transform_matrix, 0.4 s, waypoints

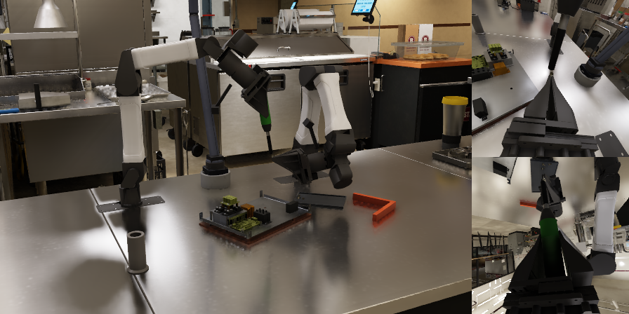R 213 76 1031, 28 69 -67, -93 37 0, 30. L 222 109 892, -29 -93 -21, -96 29 1, 1. Camera 1538 -589 1307, -89 38 -26, 40 92 -2
right matrix: -0.248 -0.928 0.280 0.213 -0.618 0.374 0.692 0.076 -0.746 -0.002 -0.665 1.031; gripper: 0.030
left matrix: -0.055 -0.957 -0.286 0.222 -0.202 0.291 -0.935 0.109 0.978 0.007 -0.209 0.892; gripper: 0.001

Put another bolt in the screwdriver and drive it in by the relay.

right matrix: -0.247 -0.928 0.279 0.211 -0.622 0.373 0.689 0.078 -0.743 -0.003 -0.669 1.026; gripper: 0.020
left matrix: -0.055 -0.956 -0.287 0.222 -0.204 0.292 -0.935 0.109 0.978 0.007 -0.211 0.892; gripper: 0.000
